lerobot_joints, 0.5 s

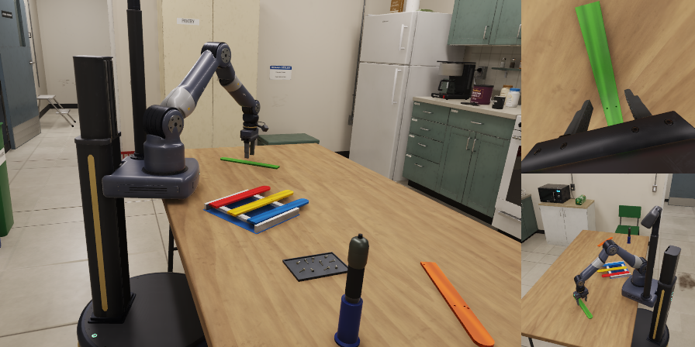R joints -54 56 71 0 53 76, 374 432 47, 0 -1 -100, -36 -93 1, 61. Torso joints 472. Base. Camera 345 -1366 522, 5 95 -30, 100 -4 4
{"j1.pos": -54.3, "j2.pos": 55.7, "j3.pos": 71.2, "j4.pos": -0.4, "j5.pos": 53.3, "j6.pos": 75.7, "grip.pos": 55, "t1.pos": 471.7, "forward.pos": 0.0, "left.pos": 0.0, "turn_left.pos": 0.0}

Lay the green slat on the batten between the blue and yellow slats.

{"j1.pos": -54.6, "j2.pos": 55.6, "j3.pos": 71.2, "j4.pos": -0.4, "j5.pos": 53.4, "j6.pos": 80.6, "grip.pos": 53, "t1.pos": 471.7, "forward.pos": 0.0, "left.pos": 0.0, "turn_left.pos": 0.0}
